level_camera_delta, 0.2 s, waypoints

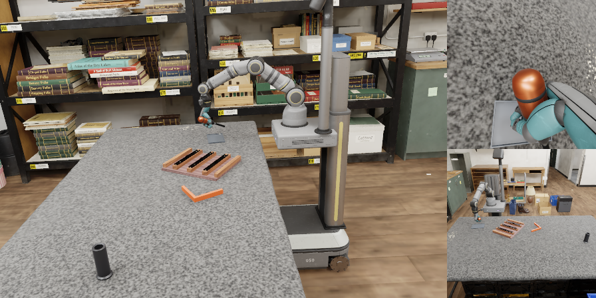R -113 651 2039, 50 78 -37, -64 62 46, 0, tips 12 35 102, 18 40 103, 3 37 102. Base. Camera 743, -2 36 93, 100 6 0

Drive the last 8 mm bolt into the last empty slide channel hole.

R499500501t504519491i498487493m501498499 B530472500
